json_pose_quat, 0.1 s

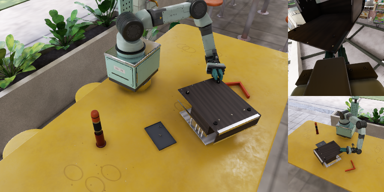R 457 122 167, 48 -86 18, 87 49 0, 15. Camera 673 -879 911, -42 60 -68, 82 57 0
{"arm": {"position": [0.457, 0.122, 0.167], "rotation": [0.662, 0.323, 0.553, -0.389], "gripper": 0.015}}

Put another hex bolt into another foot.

{"arm": {"position": [0.455, 0.115, 0.190], "rotation": [0.631, 0.359, 0.557, -0.403]}}
